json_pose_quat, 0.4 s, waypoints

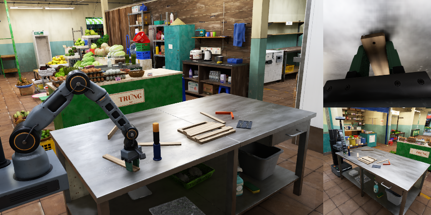R 491 -98 773, 0 -1 -100, -96 -27 0, 33. Base. Camera -3 -1160 1415, 52 81 -28, 83 -55 -4
{"arm": {"position": [0.491, -0.098, 0.773], "rotation": [0.004, 0.796, -0.605, 0.001], "gripper": 0.033}, "base": [0.000, 0.000, 0.000]}

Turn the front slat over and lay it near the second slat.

{"arm": {"position": [0.502, -0.073, 0.799], "rotation": [0.004, 0.742, -0.670, 0.002], "gripper": 0.000}}
